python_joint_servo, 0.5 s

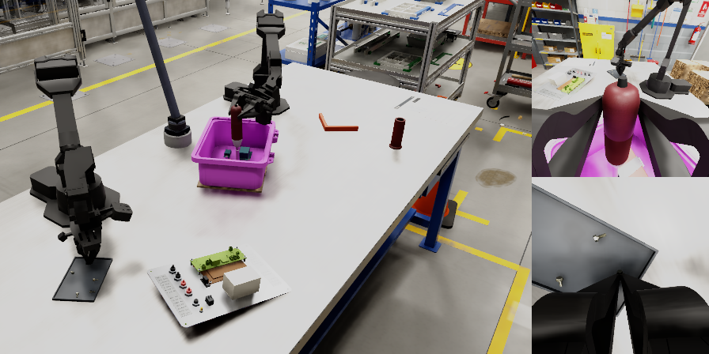R joints -35 0 135 -1 46 -96, 282 -625 15, -1 0 -100, -88 47 1, 2. L joints 52 23 87 89 40 79, 325 -83 227, -7 -96 -27, -100 7 1, 35. Camera 1162 -1195 852, -47 72 -52, 83 56 3
right.servo_j([-0.603, -0.008, 2.353, -0.010, 0.801, -1.678])
right.gripper.move(0.002)
left.servo_j([0.908, 0.394, 1.517, 1.547, 0.702, 1.377])
left.gripper.move(0.035)

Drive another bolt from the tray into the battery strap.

right.gripper.move(0.000)
left.servo_j([0.909, 0.392, 1.519, 1.547, 0.701, 1.377])
left.gripper.move(0.025)
